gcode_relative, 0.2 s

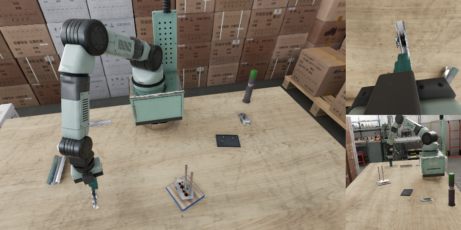R 420 -291 82, 0 -1 -100, 19 -98 1, 0. Camera 904 -67 800, -75 13 -65, 18 98 -1

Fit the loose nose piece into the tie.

G91 G1 X8.9 Y13.0 Z1.6 A4.3 B2.1 C-7.0 S0.0
